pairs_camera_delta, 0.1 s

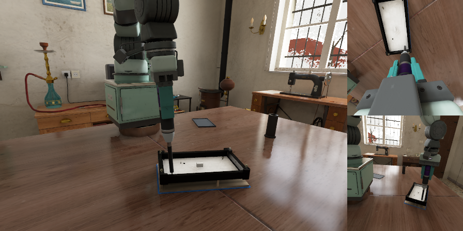R -17 -11 431, 8 96 27, 19 25 -95, 32. Camera 307, 2 -96 -27

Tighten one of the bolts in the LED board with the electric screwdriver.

position x=+0 y=+0 z=+0 grip=-10
